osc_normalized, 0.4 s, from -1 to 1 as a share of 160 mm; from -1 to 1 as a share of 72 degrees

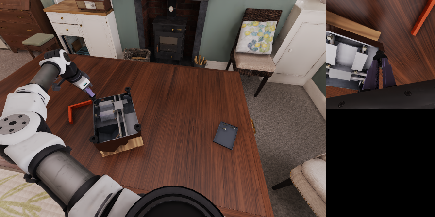R 734 480 170, 23 -10 -97, 42 91 1, 8. Base. Head 11 48. Camera 247 15 686, 66 13 -74, 19 -98 0

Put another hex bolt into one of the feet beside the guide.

[-0.035, 0.016, -0.010, -0.063, -0.143, 0.001, 1.00, 0.000, 0.000, 0.000, 0.000, 0.000]
